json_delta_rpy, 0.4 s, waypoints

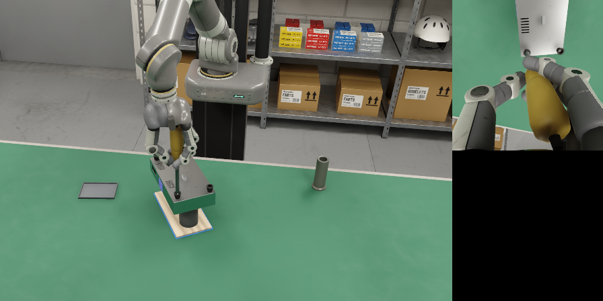R 699 -32 288, -4 8 -100, -40 91 9, 19, tips 0 -12 176, 30 1 174, 0 30 180, -30 1 173. Base. Camera 1739 199 1031, -82 -8 -56, -11 99 3

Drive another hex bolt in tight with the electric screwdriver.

{"arm": {"position": {"x": 4.0, "y": -1.3, "z": 1.1}, "grip": 0.03, "thumb": {"thumb_x": 0.0, "thumb_y": 17.9, "thumb_z": -8.3}, "index": {"index_x": 0.0, "index_y": 7.9, "index_z": 3.3}, "middle": {"middle_x": 0.0, "middle_y": -35.2, "middle_z": -14.1}, "ring": {"ring_x": 0.0, "ring_y": 0.7, "ring_z": 0.1}}}
